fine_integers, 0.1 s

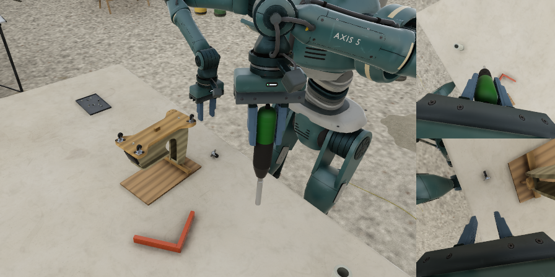R 270 -235 122, 1 -2 -100, 100 -2 1, 38. L 510 264 424, 7 12 -99, 82 -58 -1, 34. Base. Camera 896 612 800, -48 -64 -60, -80 60 0
27019,-23473,12150,22275,21834,-135,3789,51020,26394,42429,-27207,-14066,-1869,3359,0,0,0

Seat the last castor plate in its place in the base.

27817,-19072,9851,21398,22690,-122,3789,50962,26388,42559,-27211,-14071,-1870,0,-3,-4,-1
